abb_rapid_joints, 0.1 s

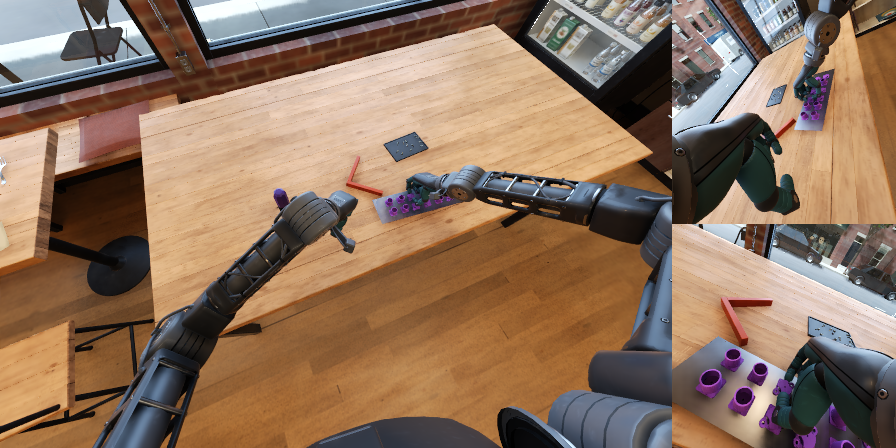R joints 86 66 -123 92 74 -19 39, 551 -375 6, -7 19 -98, 100 6 -6, 8, tips 17 31 106, 18 64 107, 7 44 67, -10 42 59. L joints 41 10 -56 106 29 -83 22, 461 -100 143, 0 0 -100, -71 71 0, 20, tips 17 -22 106, 17 -71 108, 6 -44 74, -10 -40 66. Torso joints 321. Base. Head -15 66. Camera 218 -15 702, 40 -10 -91, -25 -97 0
T_ROB_R: MoveAbsJ [86.5,65.9,-122.9,91.5,73.5,-19.5,39.3], vmax, fine, tool0;
T_ROB_R: g_MoveTo 8.0;
T_ROB_R: Set_thumb [17.3,30.9,106.5];
T_ROB_R: Set_index [17.6,64.1,107.4];
T_ROB_R: Set_middle [6.6,43.8,67.4];
T_ROB_R: Set_ring [-9.9,41.6,59.3];
T_ROB_L: MoveAbsJ [40.8,10.3,-56.4,106.3,29.5,-82.6,21.8], vmax, fine, tool0;
T_ROB_L: g_MoveTo 19.8;
T_ROB_L: Set_thumb [17.1,-22.4,106.3];
T_ROB_L: Set_index [17.1,-70.8,107.8];
T_ROB_L: Set_middle [6.4,-43.8,74.1];
T_ROB_L: Set_ring [-9.7,-40.4,65.7];
Set_torso [321.1];
Set_base [0.0,0.0,0.0];
Set_head [-14.7,65.8];

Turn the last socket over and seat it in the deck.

T_ROB_R: MoveAbsJ [83.7,66.7,-120.1,90.1,81.9,-17.9,31.8], vmax, fine, tool0;
T_ROB_R: g_MoveTo 4.2;
T_ROB_R: Set_thumb [17.3,33.6,105.4];
T_ROB_R: Set_index [18.3,61.2,106.6];
T_ROB_R: Set_middle [6.6,43.9,67.3];
T_ROB_L: g_MoveTo 20.1;
T_ROB_L: Set_thumb [17.0,-22.4,106.3];
T_ROB_L: Set_index [17.1,-71.2,107.1];
T_ROB_L: Set_middle [6.5,-43.8,74.2];
T_ROB_L: Set_ring [-9.8,-40.4,65.8];
Set_base [-0.1,0.0,0.0];
Set_head [-14.6,65.8];
